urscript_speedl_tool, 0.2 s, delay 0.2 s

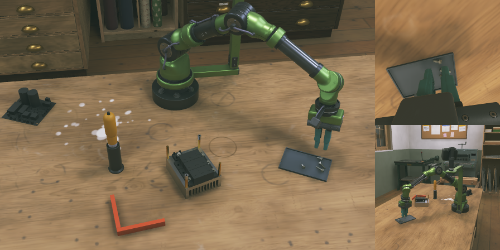R 413 1004 1055, 5 99 -10, 91 -9 -40, 16. Camera 1070, 0 66 75, 100 0 0

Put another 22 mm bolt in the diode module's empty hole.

speedl(in_tool([-0.015, 0.004, 0.000, -0.22, -0.25, -0.55]), a=5)
rq_move(212)
